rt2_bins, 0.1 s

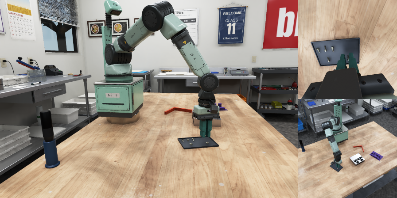R 456 -251 41, 0 -1 -100, 91 42 0, 12. Camera 391 -1065 372, -21 95 -22, 98 21 -2

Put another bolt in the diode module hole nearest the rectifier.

0 130 124 127 125 126 128 214
